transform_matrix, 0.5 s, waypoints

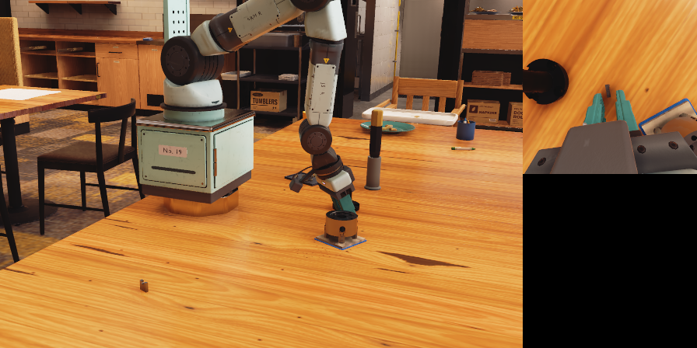R 389 19 23, 31 29 -91, 68 -73 0, 20. Camera 705 -1314 498, -36 89 -27, 93 38 1
matrix: 0.659 0.685 0.311 0.389 0.620 -0.729 0.290 0.019 0.425 0.002 -0.905 0.023; gripper: 0.020

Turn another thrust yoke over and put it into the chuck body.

matrix: 0.659 0.684 0.311 0.389 0.620 -0.729 0.289 0.019 0.425 0.002 -0.905 0.018
